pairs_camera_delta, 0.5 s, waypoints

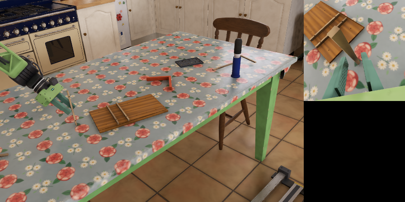R -326 40 1106, 74 64 22, -19 51 -84, 30. Base. Camera 633, -7 -86 -50

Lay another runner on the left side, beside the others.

position x=+0 y=+0 z=+1 rotation rx=+2.0 ry=+29.4 rz=+16.9
